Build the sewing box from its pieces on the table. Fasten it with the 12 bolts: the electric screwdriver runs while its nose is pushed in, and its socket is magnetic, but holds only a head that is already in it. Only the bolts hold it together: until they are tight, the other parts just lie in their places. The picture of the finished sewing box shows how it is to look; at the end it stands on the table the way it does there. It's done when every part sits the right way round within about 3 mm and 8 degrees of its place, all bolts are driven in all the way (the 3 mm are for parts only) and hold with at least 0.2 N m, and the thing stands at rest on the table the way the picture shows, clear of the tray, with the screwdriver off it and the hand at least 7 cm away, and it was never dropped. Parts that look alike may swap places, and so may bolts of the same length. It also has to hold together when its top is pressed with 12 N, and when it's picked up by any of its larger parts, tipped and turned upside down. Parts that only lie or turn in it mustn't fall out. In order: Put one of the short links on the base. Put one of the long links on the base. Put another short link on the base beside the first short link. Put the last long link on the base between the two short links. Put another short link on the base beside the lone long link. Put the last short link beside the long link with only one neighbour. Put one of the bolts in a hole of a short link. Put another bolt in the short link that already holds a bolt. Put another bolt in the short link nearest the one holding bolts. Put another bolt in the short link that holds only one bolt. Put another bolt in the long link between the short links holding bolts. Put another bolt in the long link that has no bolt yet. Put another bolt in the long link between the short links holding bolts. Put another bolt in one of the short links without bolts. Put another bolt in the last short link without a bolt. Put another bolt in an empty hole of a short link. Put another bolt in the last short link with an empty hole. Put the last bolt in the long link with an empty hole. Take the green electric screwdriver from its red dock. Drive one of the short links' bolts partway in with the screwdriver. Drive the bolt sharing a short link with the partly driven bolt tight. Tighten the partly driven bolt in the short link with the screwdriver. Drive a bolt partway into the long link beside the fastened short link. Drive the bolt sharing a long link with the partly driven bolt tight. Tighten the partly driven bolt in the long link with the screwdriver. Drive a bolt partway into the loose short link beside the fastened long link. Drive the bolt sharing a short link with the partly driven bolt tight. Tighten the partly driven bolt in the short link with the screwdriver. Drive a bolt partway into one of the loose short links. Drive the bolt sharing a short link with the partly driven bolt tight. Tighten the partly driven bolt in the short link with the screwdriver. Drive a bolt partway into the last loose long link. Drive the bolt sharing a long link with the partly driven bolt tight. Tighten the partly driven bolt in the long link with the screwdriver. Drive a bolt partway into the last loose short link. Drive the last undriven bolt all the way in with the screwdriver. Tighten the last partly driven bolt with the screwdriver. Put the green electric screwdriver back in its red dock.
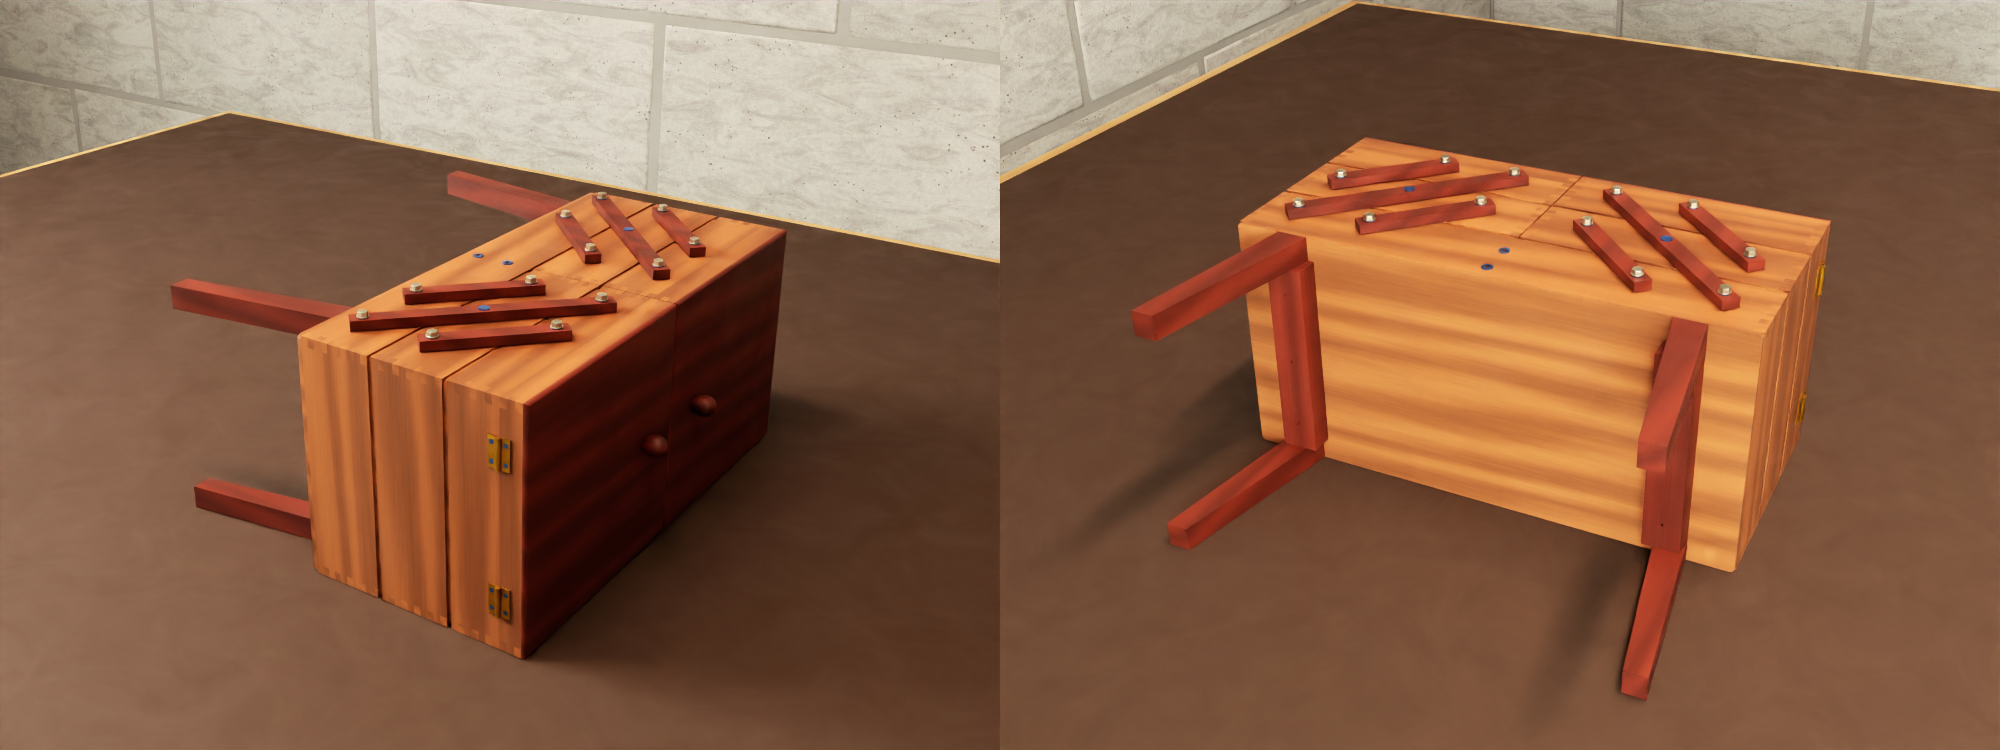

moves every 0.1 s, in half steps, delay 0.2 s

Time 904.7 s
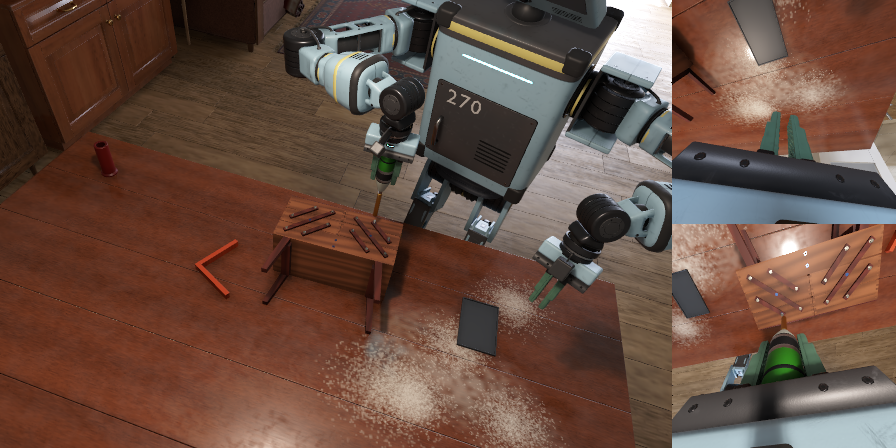C546 R546680462499600501404499529037e495634518 L624694391475594476568499427012e713630411

R500498500
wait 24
R498504493
R496512486
R497512489
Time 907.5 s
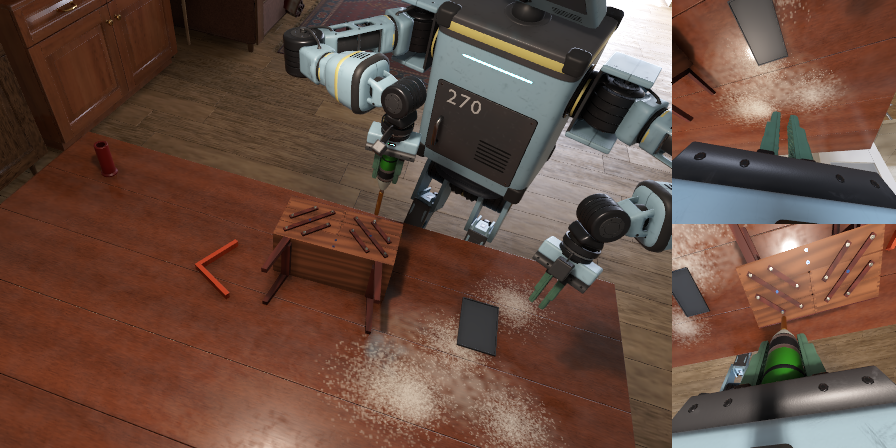C546 R547680463499600501404499529037e495634518 L624694391475594476568499427012e713630411

R498506493
hold
R500500500
R500502500
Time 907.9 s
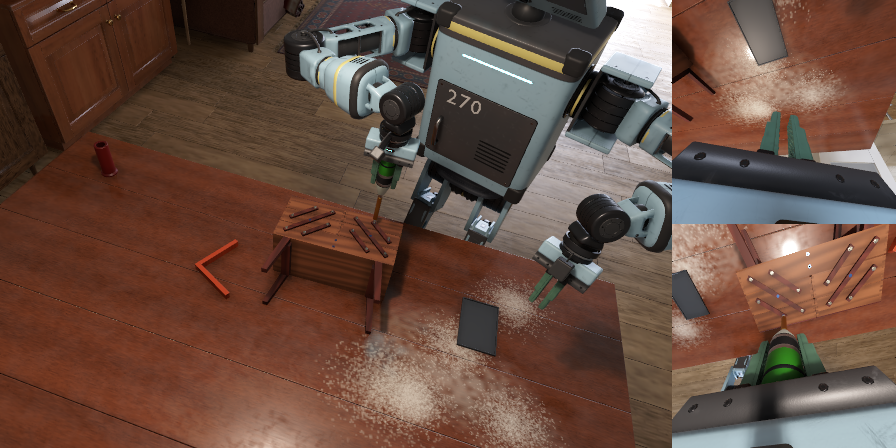C546 R546682461500600501404499529037e495635517 L624694390475594476568499427012e713630411

hold
R500502500
R500502500
hold
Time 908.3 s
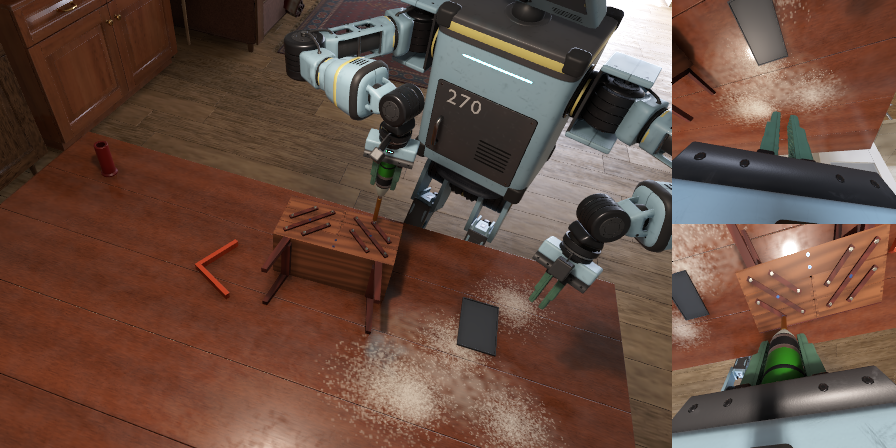C546 R546683461499600501404499529037e495636517 L624694391475594476568499427012e713630411

R502502501500498500500
R501502504497474501500
R501502509492446504500e493492510
R501502511490430505500
